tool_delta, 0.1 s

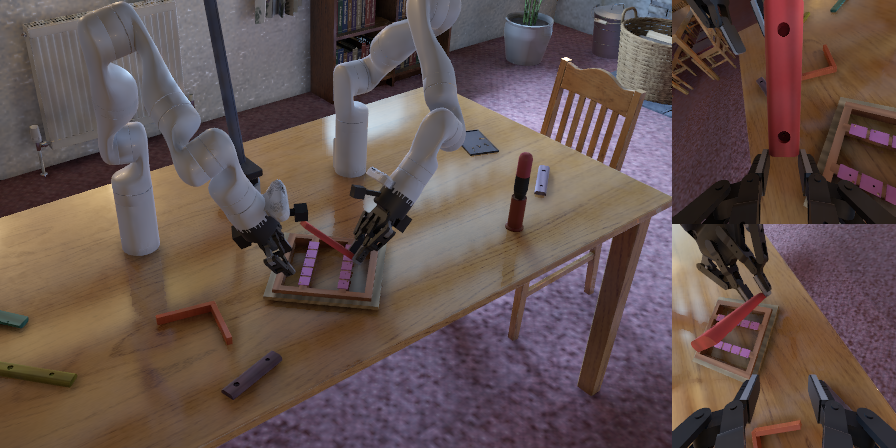R -87 900 1247, 40 87 29, 16 25 -96, 53. L 63 950 1344, -57 71 -42, -33 27 90, 31. Camera 1126, 1 55 84, 100 -2 0

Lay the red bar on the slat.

R463517508484476513495 L483534503488474514469
